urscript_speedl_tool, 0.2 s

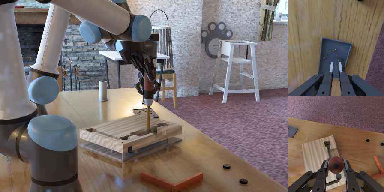R 16 252 1447, 41 88 23, 49 0 -87, 33. L 21 454 1948, -3 100 -5, 92 4 39, 11. Camera 525, 0 22 98, 100 -2 0

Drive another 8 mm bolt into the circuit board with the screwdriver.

speedl(in_tool([0.000, 0.000, 0.000, 0.00, 0.00, 0.00]), a=5) # right
rq_move(187) # right
speedl(in_tool([0.030, 0.003, 0.096, -0.11, 0.11, -0.07]), a=5) # left
rq_move(222) # left
